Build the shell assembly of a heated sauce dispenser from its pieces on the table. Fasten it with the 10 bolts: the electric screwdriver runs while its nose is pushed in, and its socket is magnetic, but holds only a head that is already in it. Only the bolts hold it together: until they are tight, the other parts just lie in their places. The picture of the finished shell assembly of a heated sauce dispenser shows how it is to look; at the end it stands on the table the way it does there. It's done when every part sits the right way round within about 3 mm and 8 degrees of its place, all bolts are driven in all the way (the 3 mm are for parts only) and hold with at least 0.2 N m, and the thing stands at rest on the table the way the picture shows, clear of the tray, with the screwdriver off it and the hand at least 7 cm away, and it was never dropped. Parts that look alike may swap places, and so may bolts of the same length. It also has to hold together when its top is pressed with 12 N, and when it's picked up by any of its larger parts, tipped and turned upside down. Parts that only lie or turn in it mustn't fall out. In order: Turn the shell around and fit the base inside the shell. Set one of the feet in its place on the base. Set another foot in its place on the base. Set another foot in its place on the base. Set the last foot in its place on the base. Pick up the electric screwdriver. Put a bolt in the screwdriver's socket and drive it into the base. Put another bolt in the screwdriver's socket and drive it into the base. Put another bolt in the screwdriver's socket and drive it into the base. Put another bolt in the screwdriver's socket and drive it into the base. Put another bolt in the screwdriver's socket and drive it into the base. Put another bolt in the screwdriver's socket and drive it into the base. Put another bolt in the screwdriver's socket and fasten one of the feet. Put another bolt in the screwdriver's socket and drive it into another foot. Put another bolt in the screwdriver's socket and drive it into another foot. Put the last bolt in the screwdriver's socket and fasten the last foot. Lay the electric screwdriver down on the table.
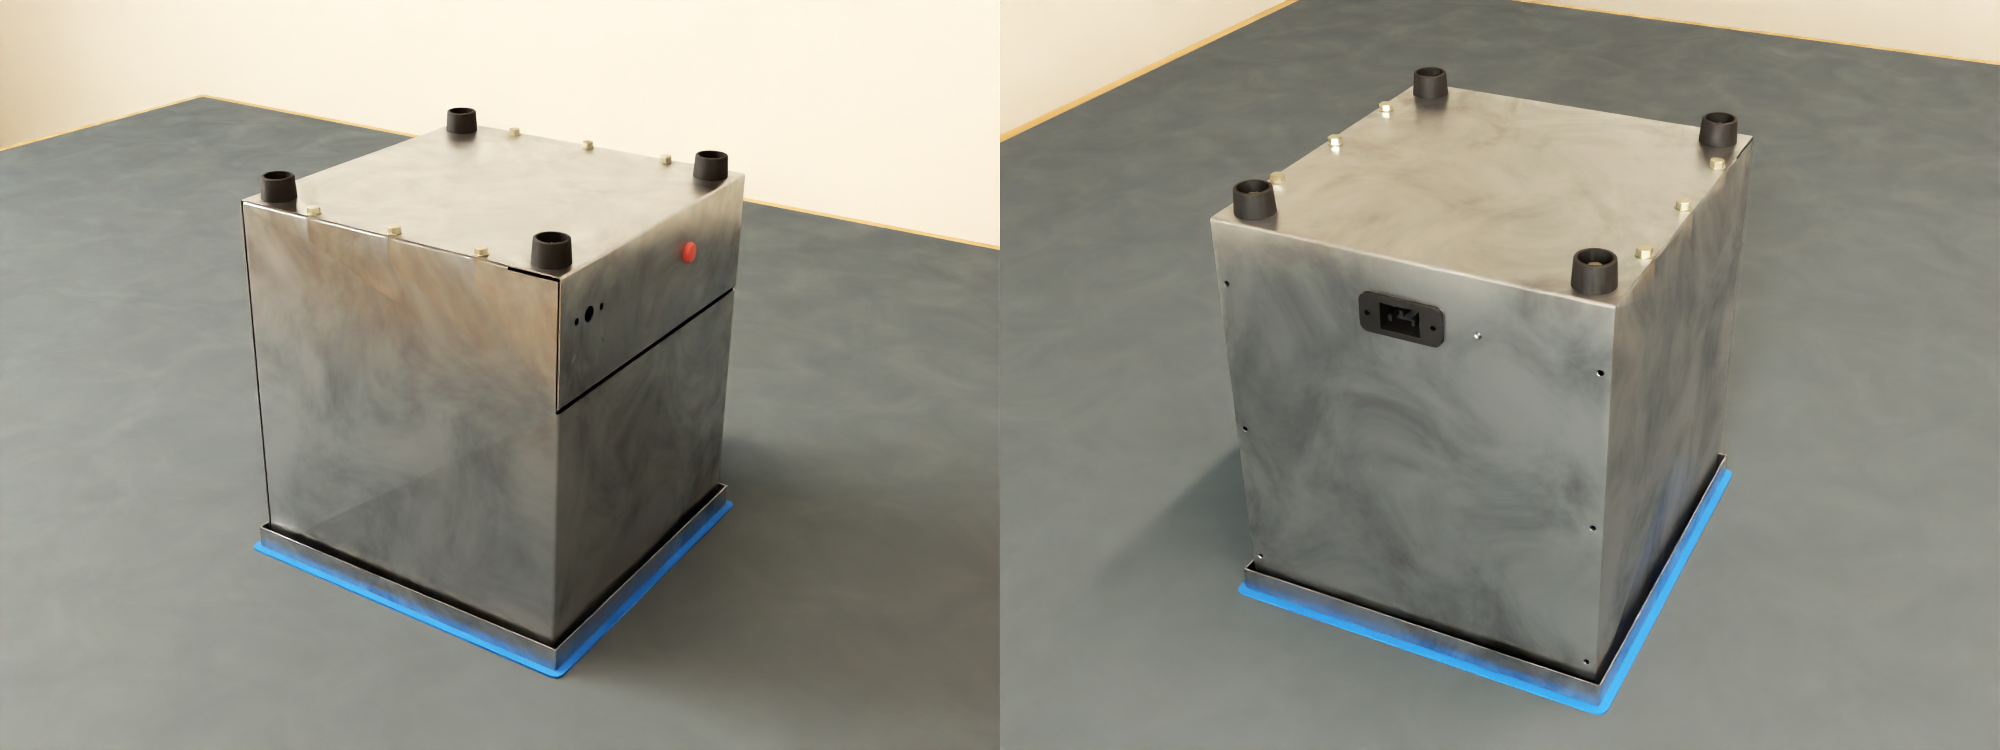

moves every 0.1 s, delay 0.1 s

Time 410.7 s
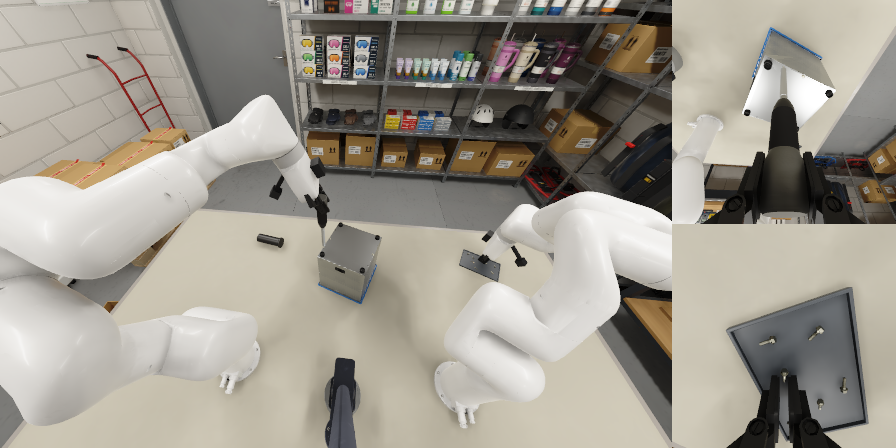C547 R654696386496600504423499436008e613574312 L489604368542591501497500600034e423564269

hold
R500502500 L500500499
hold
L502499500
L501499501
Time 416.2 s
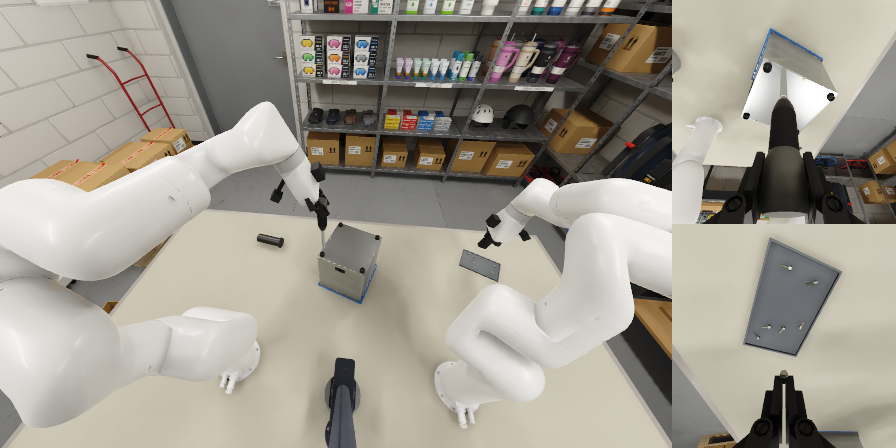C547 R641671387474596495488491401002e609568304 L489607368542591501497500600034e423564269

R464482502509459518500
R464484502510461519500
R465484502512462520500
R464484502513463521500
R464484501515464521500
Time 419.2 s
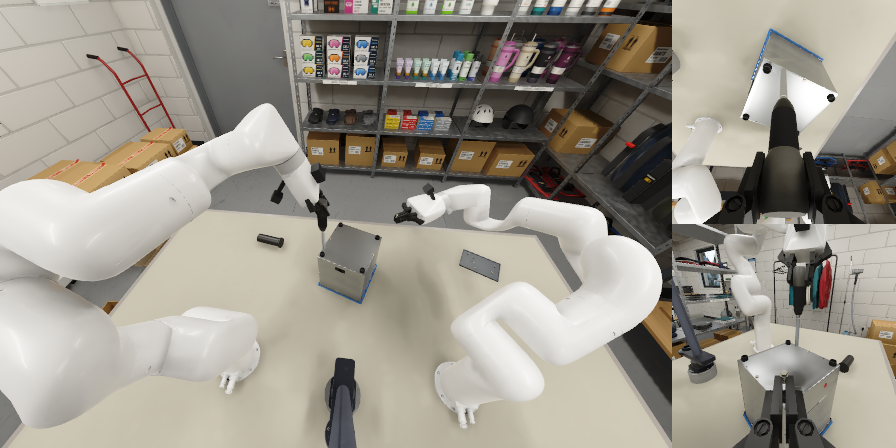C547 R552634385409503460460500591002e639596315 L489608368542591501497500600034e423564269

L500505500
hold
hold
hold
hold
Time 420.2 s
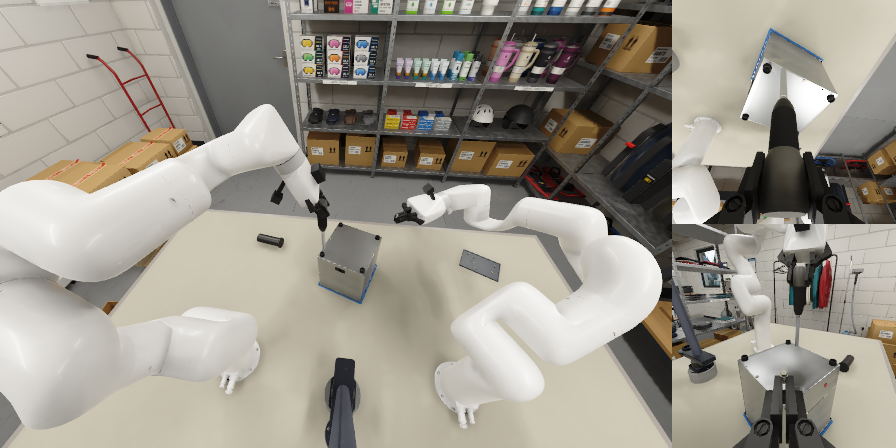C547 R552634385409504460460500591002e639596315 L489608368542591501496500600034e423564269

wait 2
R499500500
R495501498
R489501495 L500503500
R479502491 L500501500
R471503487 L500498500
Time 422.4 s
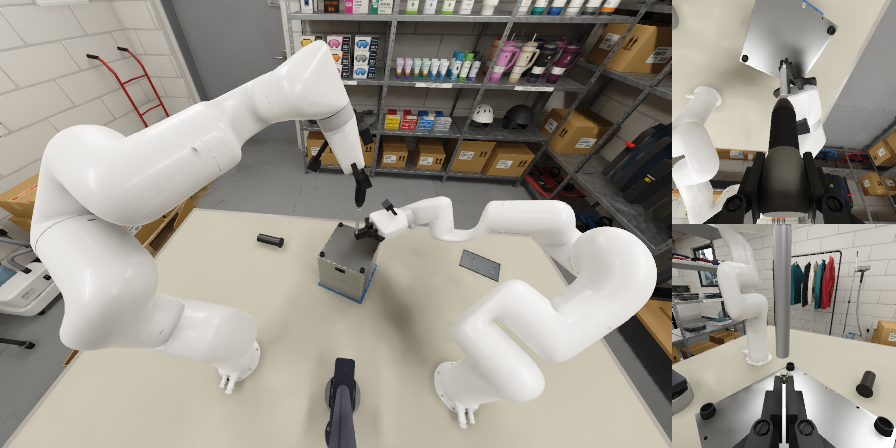C547 R517638370409504460460500591002e632591318 L516583369542591501497500600034e428560288

hold
L500499500
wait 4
R500500500500500500508 L500500500
L499502499
L499505498
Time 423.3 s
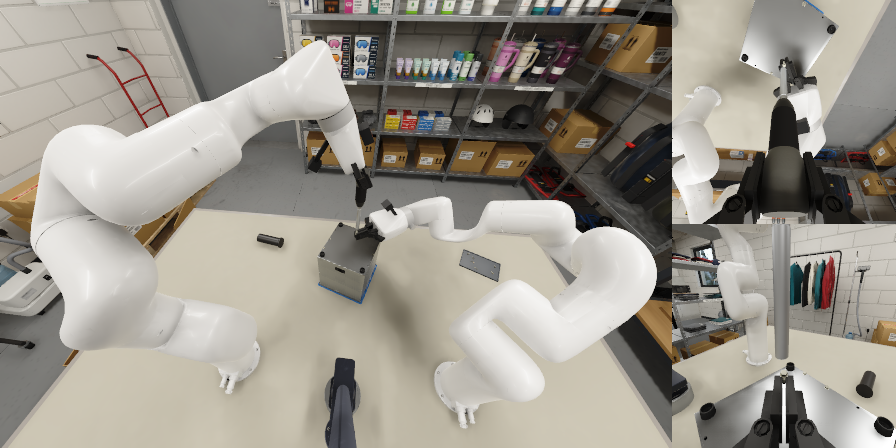C547 R517638370409504460460500591002e632591318 L517584369542591501497500600034e428560288

L499506498
L499506498
L499506499
L500505500
L500506500
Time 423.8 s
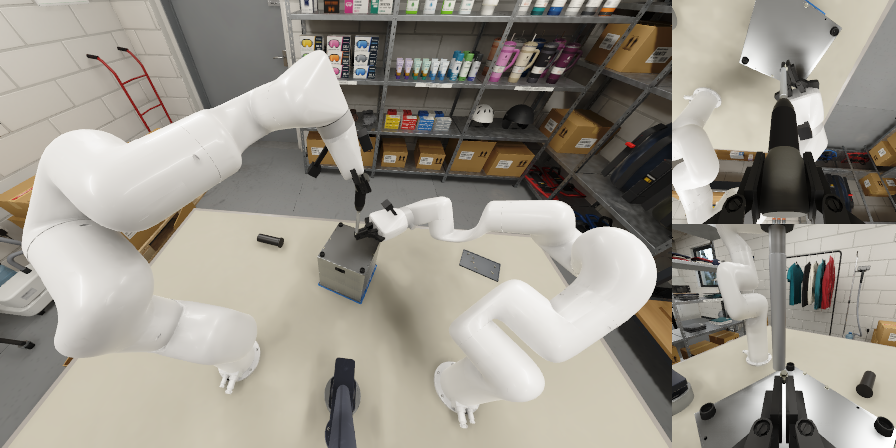C547 R517638370409504460460500591002e632591318 L516587368542591501497500600034e428560286

L500505499
hold
L500501500
L499497500
L499493501
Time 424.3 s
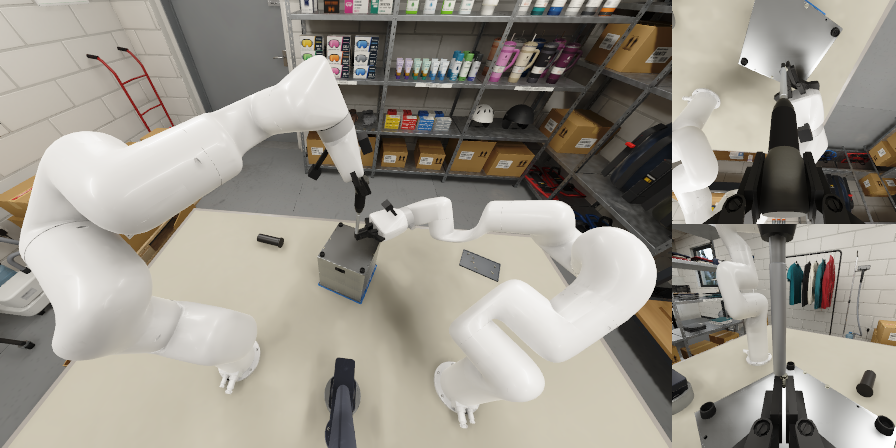C547 R517638370409504460460500591002e632591318 L516588368542591501497500600034e428560285

L500492503
L501494505
R500500500
hold
hold
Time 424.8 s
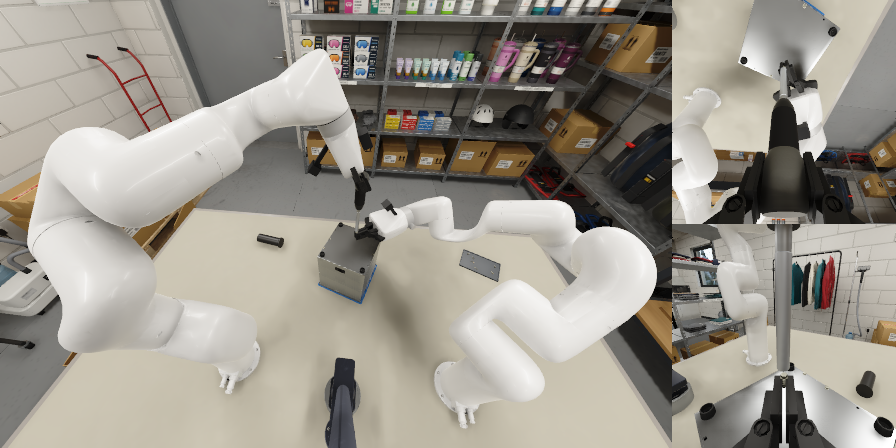C547 R517638370409504460460500591002e632591318 L516586369542591501497500600034e428560287

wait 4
L500501501
L500503501
L500505500
L500506499
L499507499
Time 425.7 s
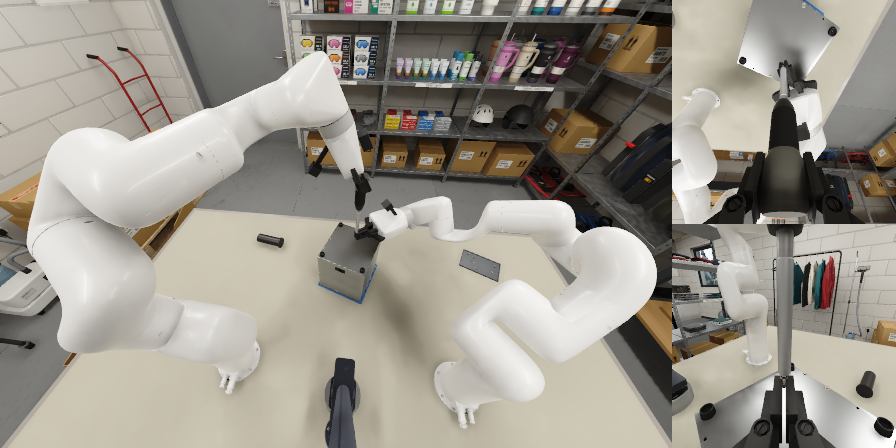C547 R517638370409504460460500591002e632591318 L516587369542591501497500600034e428560287

L499508500
hold
L500506501
hold
hold
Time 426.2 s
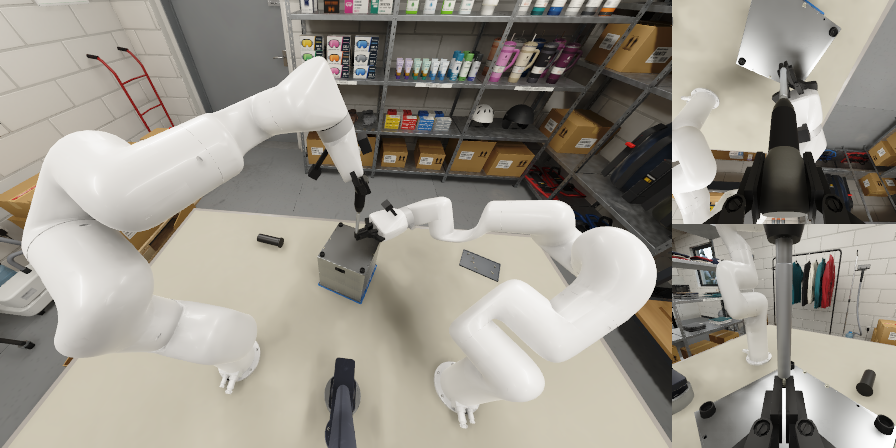C547 R517639370409504460460500592002e632591318 L516589369543590502497500600034e428560286

L500502500
L500500501
hold
hold
hold
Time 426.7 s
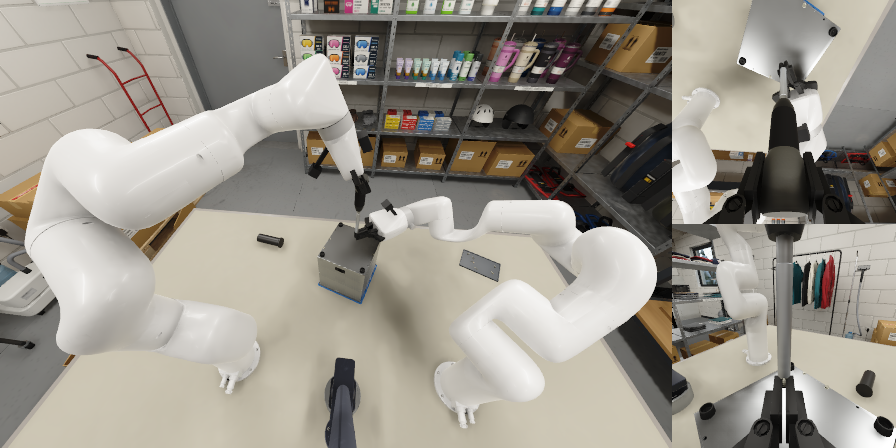C547 R517638370409504460460500592002e632591318 L516588370542591501497500600034e428560287

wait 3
L500500500
L500496500
L500493500
L500493500
R501501500 L500494500
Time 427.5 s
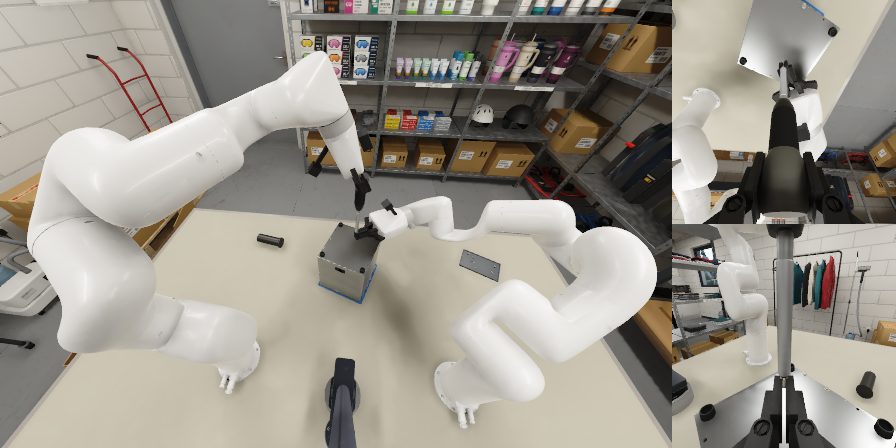C547 R517638370409504460460500591002e632591318 L516587369542591501497500600034e428560287

hold
hold
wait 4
L500500500
L500502500
L500505499
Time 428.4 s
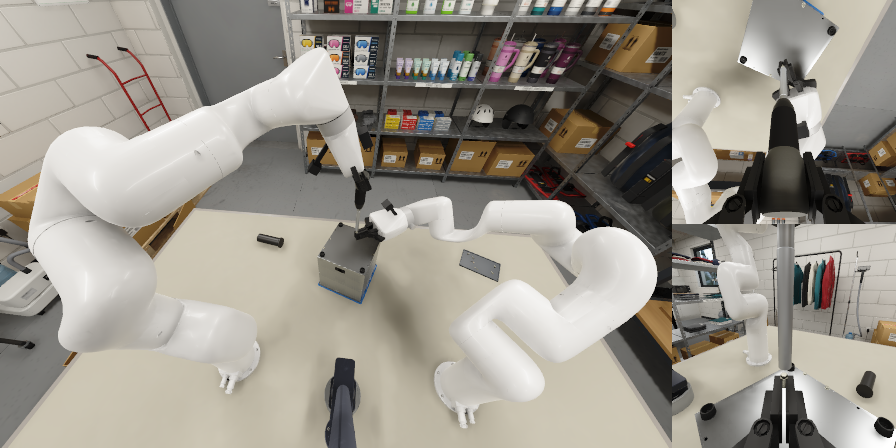C547 R517638370409504460460500591002e632591318 L516586369542591501497500600034e428560287

L500506499
L500506500
L500507500
L500507500
L499506500
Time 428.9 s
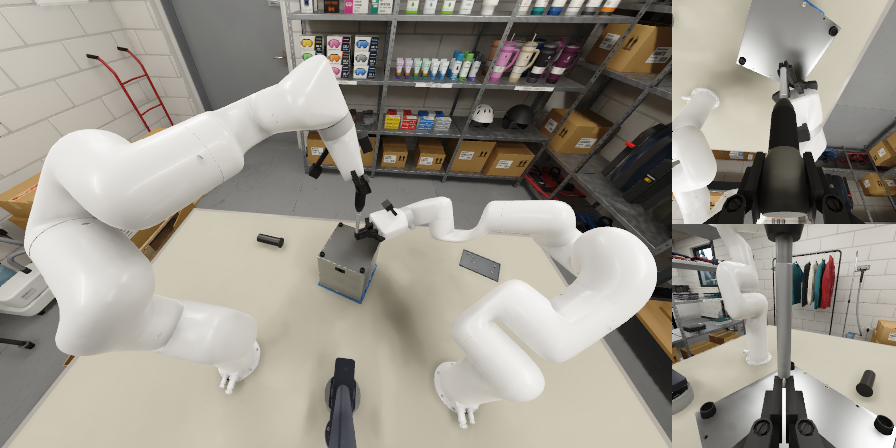C547 R517639370409504460460500592002e632591318 L516589369543590502497500600034e428560286

hold
hold
L500504501
L500502501
L501500501
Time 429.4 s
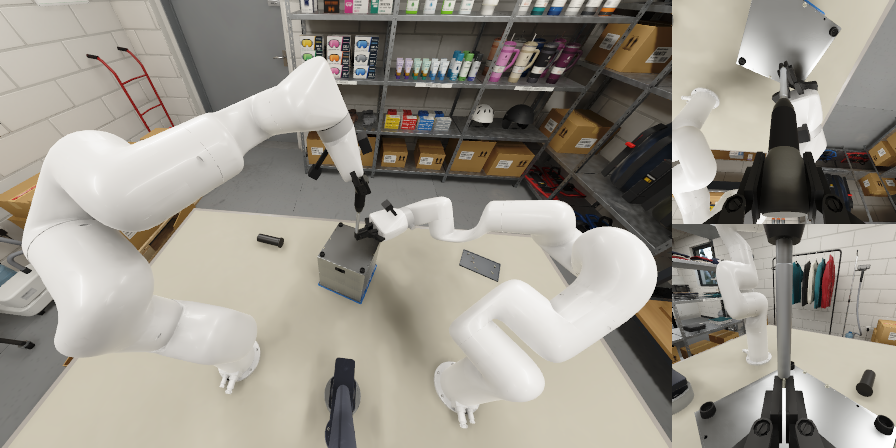C547 R517639370409504460460500592002e632591318 L516589369543590501497500600034e428560286

hold
L500502500
hold
hold
hold
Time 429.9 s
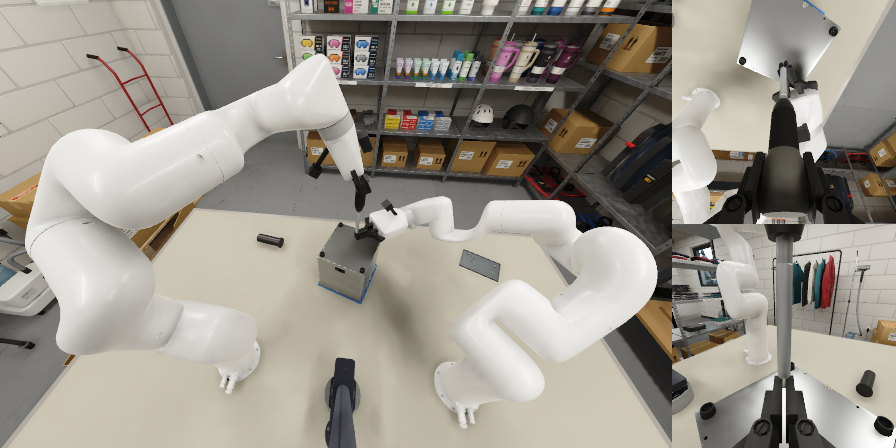C547 R517638370409504460460500592002e632591318 L516588369543590501497500600034e428560287

hold
L500498500
L500494500
L500494498
L501496496
L501500497
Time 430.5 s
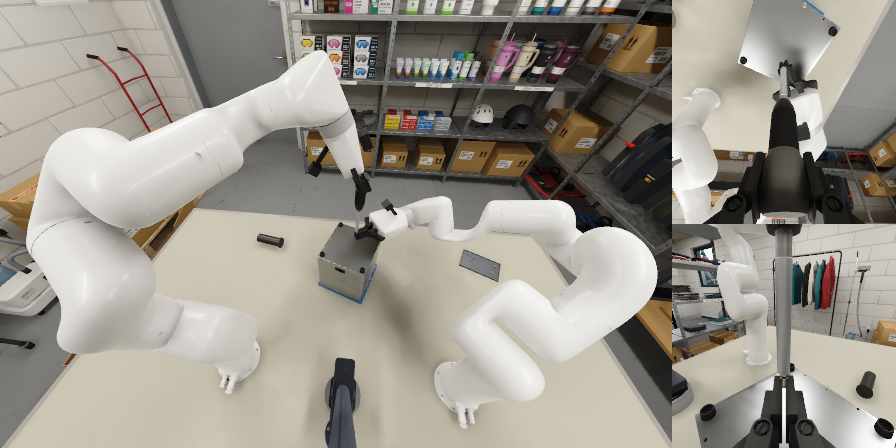C547 R517638370409504460460500591002e632591318 L516587369542591501497500600034e428560287

L500502499
L499504500
L500504500
L500503500
hold
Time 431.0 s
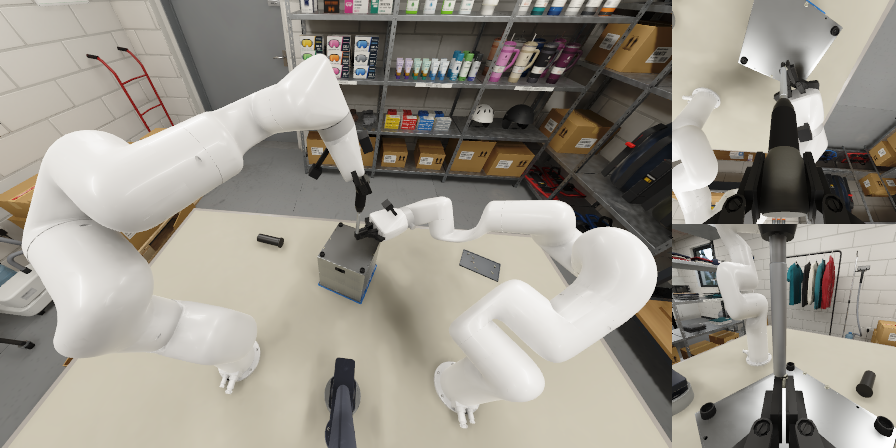C547 R517638370409504460460500592002e632591318 L517588368542591502497500600034e428560286

L500498500
L500494500
L499492502
L499493504
hold
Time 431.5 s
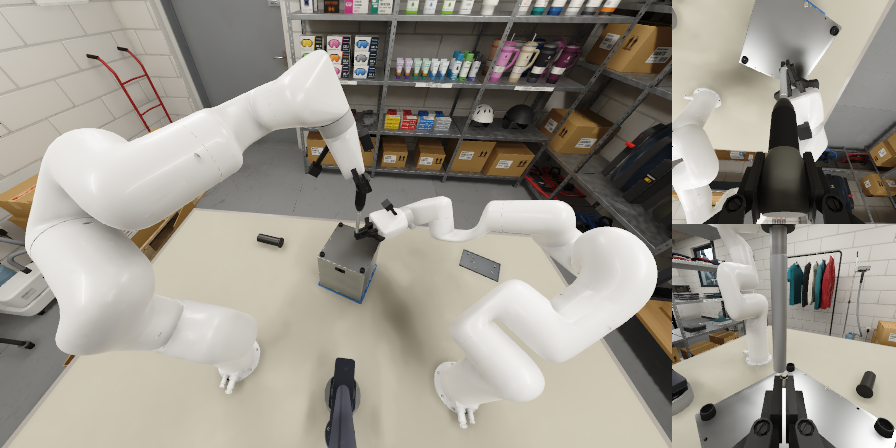C547 R517638370409504460460500591002e632591318 L516586369542591501497500600034e428560287

hold
hold
hold
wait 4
L500502500
L500505500
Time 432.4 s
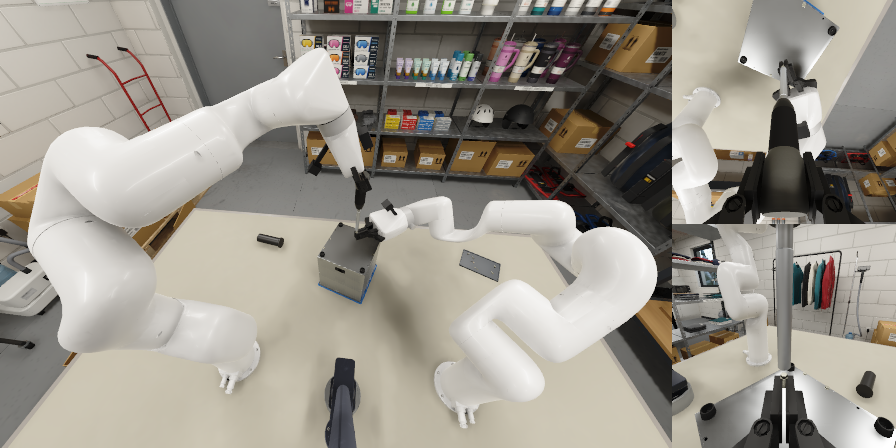C547 R517638370409504460460500591002e632591318 L516586369542591501497500600034e428560287

L500506499
L500506499
L500507500
L500508500
hold
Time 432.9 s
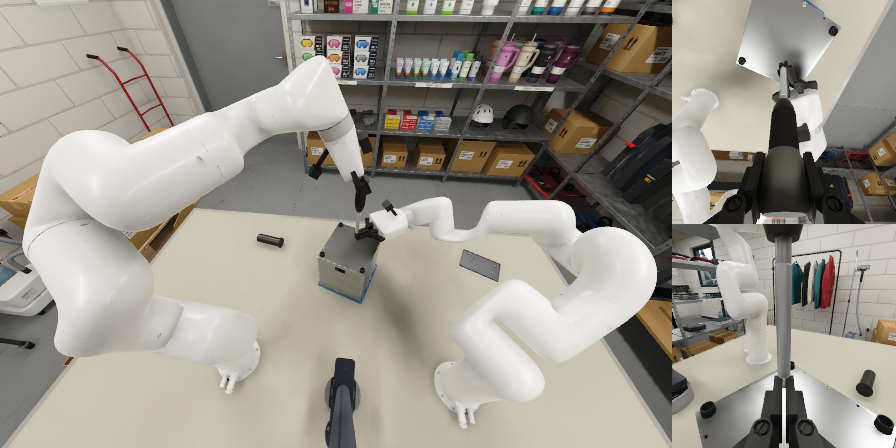C547 R517639370409504460460500592002e632591318 L517589369543590502497500600034e428560286

hold
hold
L500503500
L500501501
L500499501
hold
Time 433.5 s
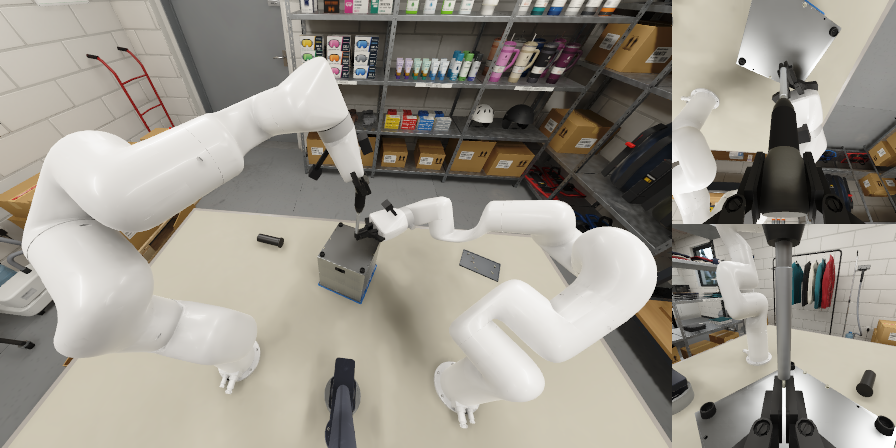C547 R517639370409504460460500591002e632591318 L516589369543590502497500600034e428560286

hold
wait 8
R500499500500500501510
L500499500
L500498500
hold
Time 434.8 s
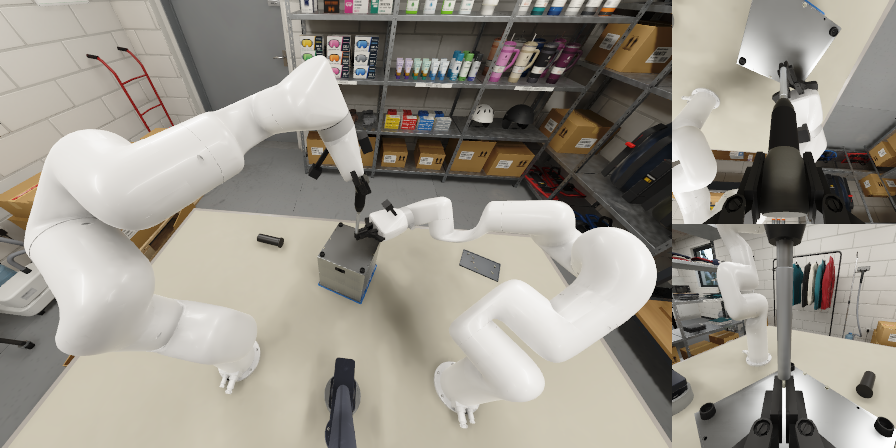C547 R517638370409503460460500591003e632591318 L516589369543591501497500600034e428560286

hold
hold
R502501501 L500497500
R507500503
R514499506
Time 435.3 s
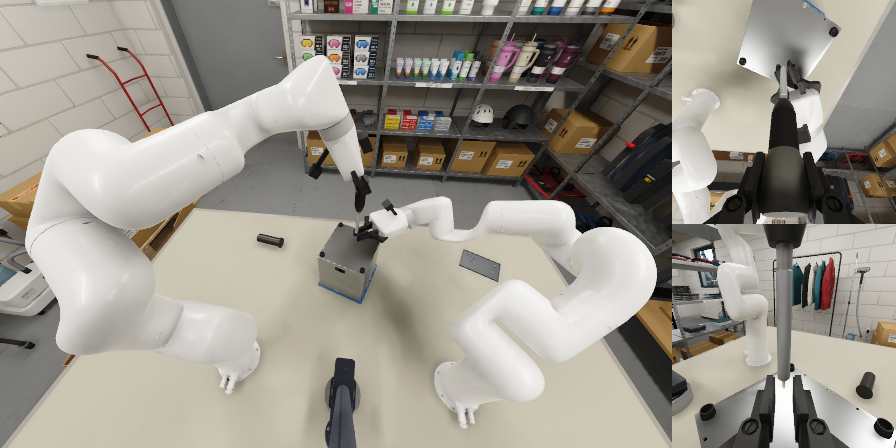C547 R517638370409503460460500591016e632591318 L516588369542591501497500600034e428560287

R524498510500500499500
R533497514498500498500 L502500501
R541498517494500495500 L506502501
R544499517489501491493 L513506502
R544500515482502485500 L523511502
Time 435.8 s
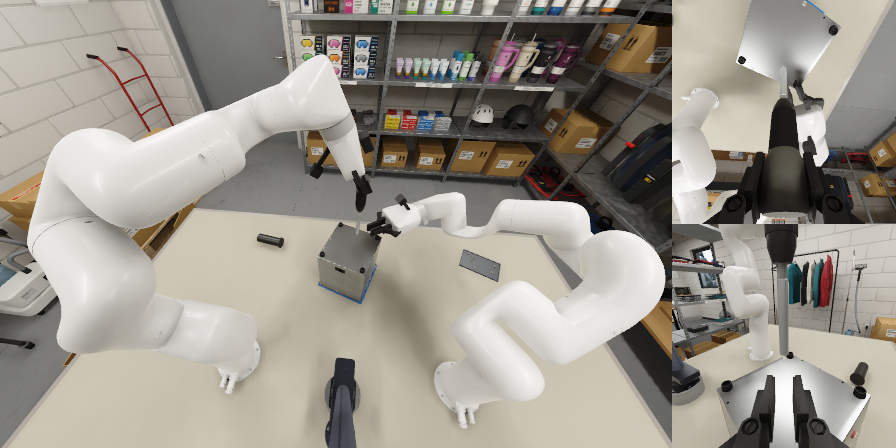C547 R531637376408505460460505592016e635591315 L517589370542591501497500600034e428560287

R541502513476504480500 L531516502
R538504510470506475500 L534519502
R536506507467508473500 L531518503
R534508504467510472500 L523515502
R534511501467512472500 L515510501
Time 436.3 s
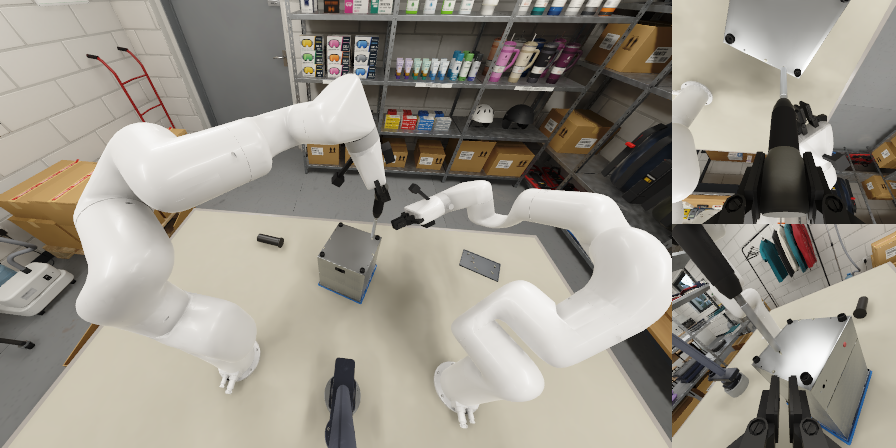C547 R552639382410522463480556581008e629582310 L532597371542591501497500600034e431560296

R534512500467514472500 L507505501
R534515498467516473500
R533514498469518474500 L500499500
R534515497469520473500
R534515497470522474500
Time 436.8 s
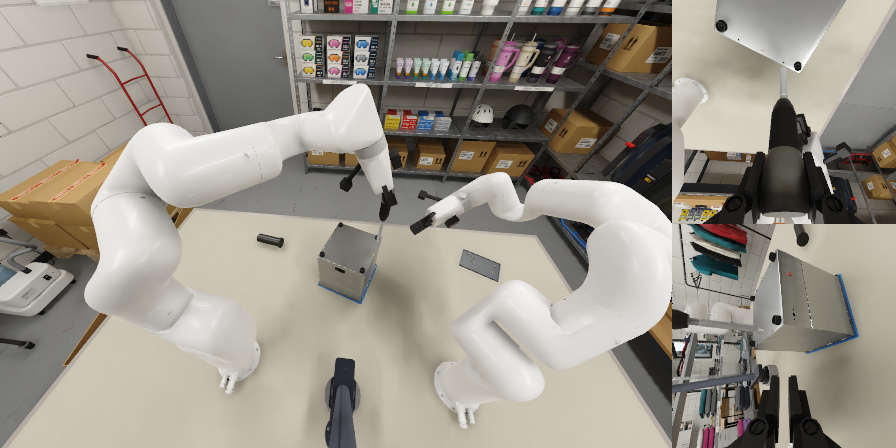C547 R569645382417544467533588534008e620574306 L536600371542591501497500600034e432560299

R533515497471523474500
R536514498472526474500
R534514497473527475500
R535515498475529476500
R534515498476530477500
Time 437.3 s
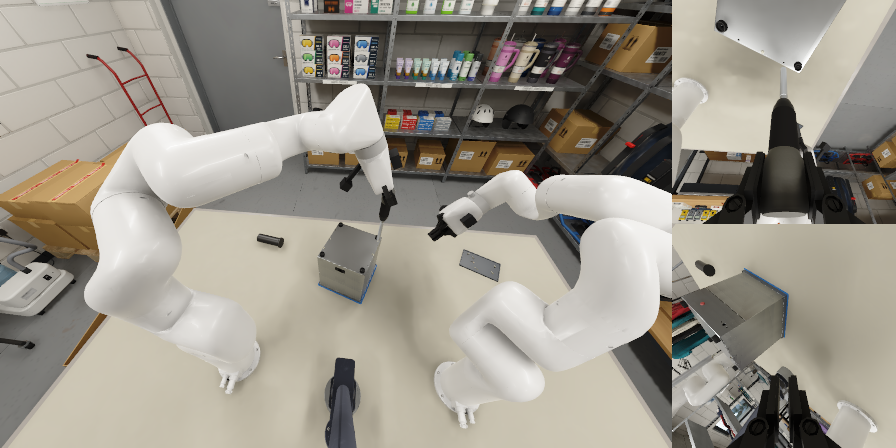C547 R588653381429565473570563467008e612569303 L536600371542591501497500600034e432560299

R535515498477533477500
R534515497478534477500
R535515497480536478500
R535514497482536479500
R535514496483538480500
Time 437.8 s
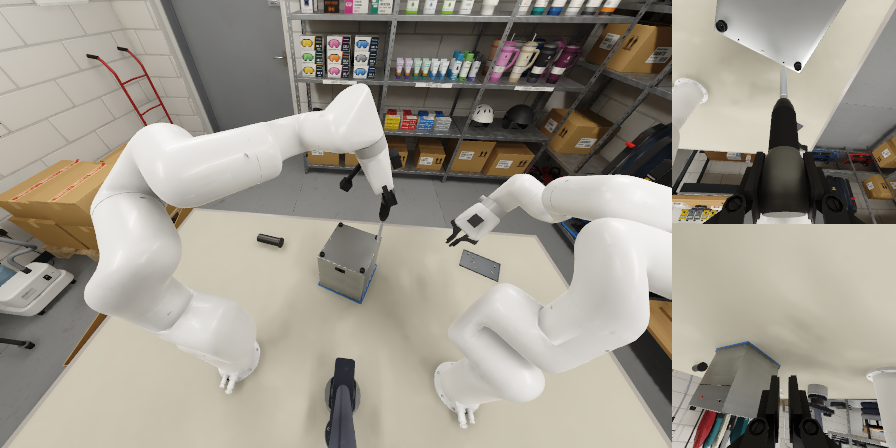C547 R605660379444581481548513413008e607566300 L536600371542591501497500600034e432560299

R534513497485538481500
R534514498487539481500
R535515497488541482500
R534514497490541483500
R535514497492542484500
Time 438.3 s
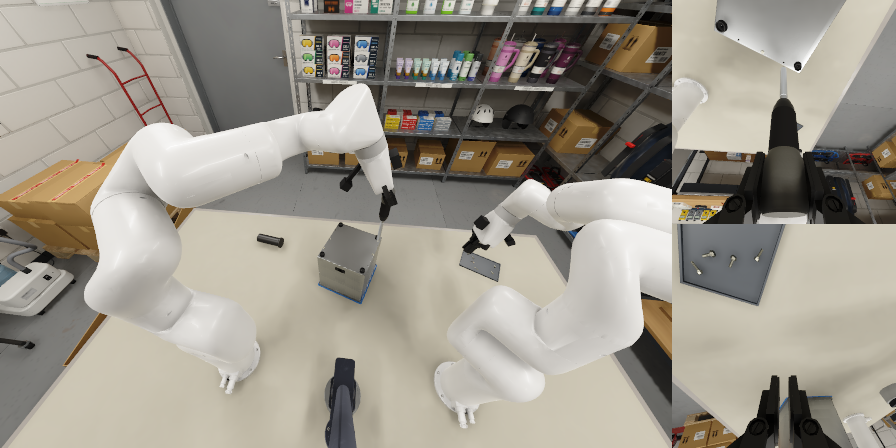C547 R626669378466593491471480406008e604564297 L536600371542591501497500600034e432560299

R534514497494543484500
R534515497496544485500
R533515497498543487500
R534517497500542488500
R533521497501537489500e510503503
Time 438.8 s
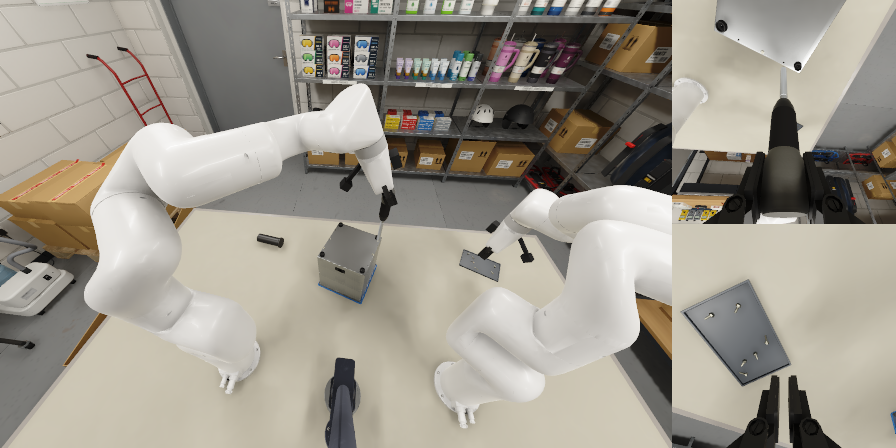C547 R642675377485599500415487449008e603564296 L536600371542591501497500600034e432560299

R530526498501530491500
R525528498501521494500
R518526499501513497500
R510521499
R506515500501501499500
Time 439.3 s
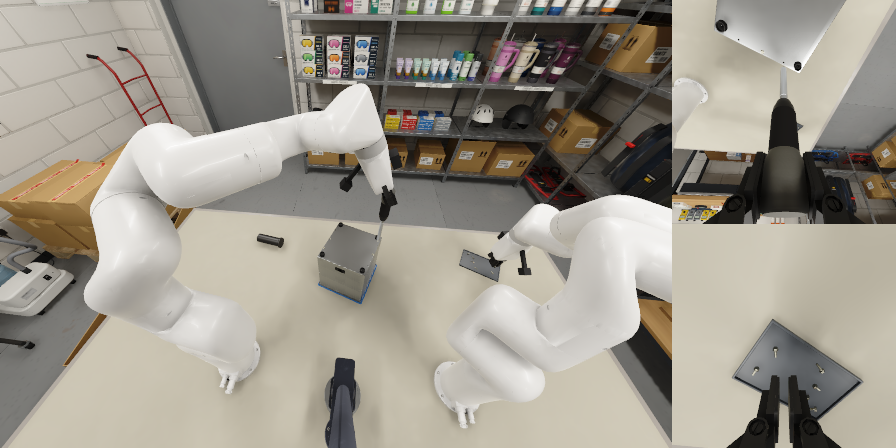C547 R656687375499600504400499495008e610567300 L536600371542591501497500600034e432560299

hold
R500503499
R500500500
hold
hold
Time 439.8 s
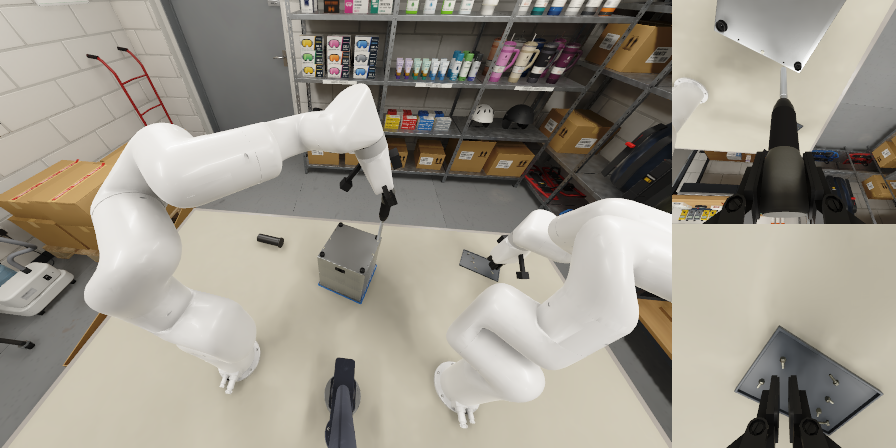C547 R657691375500600505400500496008e611568302 L536600371542591501497500600034e432560299

hold
hold
hold
hold
hold
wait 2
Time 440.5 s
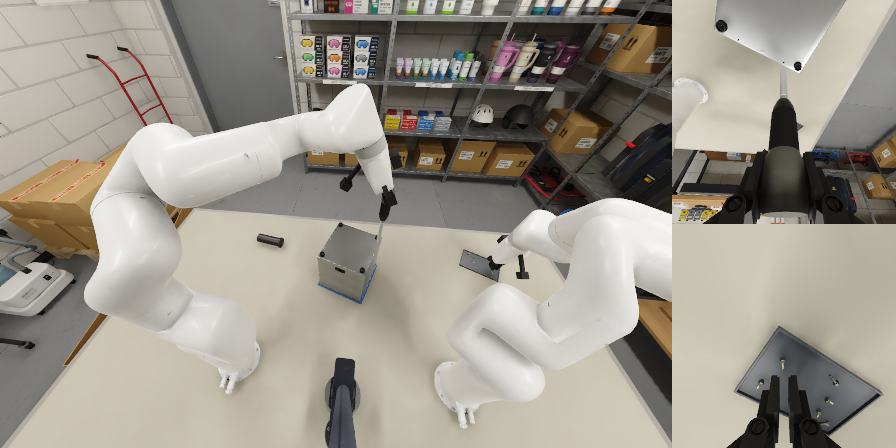C547 R657691375500600505400500496008e612568302 L536600371542591501497500600034e432560299

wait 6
R500502500 L500501500
R500504500 L500504500
R500507500500499500500 L500507500
R500509500500498500500 L499508500
R500510500 L499507500
R501508500500499500500 L500504500
